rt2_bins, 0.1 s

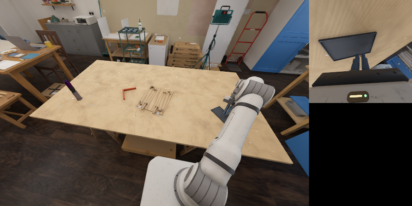R 558 -283 44, -51 24 -82, -72 -64 26, 6. Base. Head 10 48. Camera 1 164 675, 66 12 -74, 18 -98 0

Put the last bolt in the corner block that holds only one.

0 132 143 129 108 128 137 255 128 128 128 128 128
